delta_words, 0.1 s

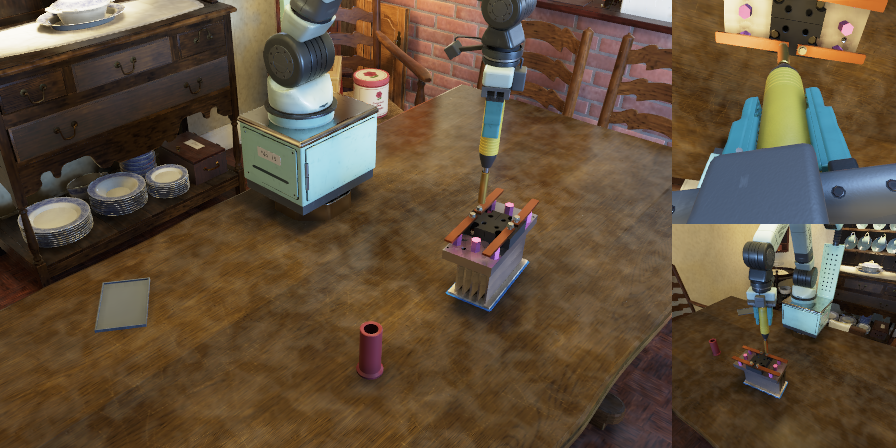R 286 536 1142, 0 100 0, -28 0 -96, 36. Camera 877, 0 55 84, 100 0 0

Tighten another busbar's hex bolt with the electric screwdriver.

R right 20 up 11 near 14 tipaway 0 close 10
